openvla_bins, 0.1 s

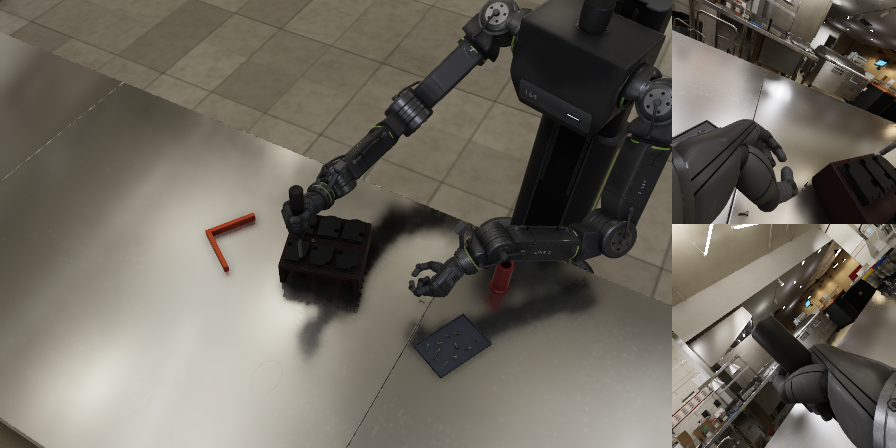R -76 14 1383, 9 72 -69, -99 -2 -15, 0, tips 30 54 86, 16 30 60, 4 28 60, -7 25 57, -18 24 55. L 165 121 1495, -80 3 60, 30 -85 43, 2, tips 14 -29 90, 15 -50 92, 5 -36 62, -8 -34 55, -18 -33 50. Base. Camera 1326, 0 -65 -76

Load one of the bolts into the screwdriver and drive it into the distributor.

128 123 126 128 128 128 0 128 128 128 128 128 128 128 128 128 128 128 128 128 128 128 128 128 128 128 128 128 6 128 128 128 128 128 128 128 128 128 128 128 128 128 128 128 128 128 128
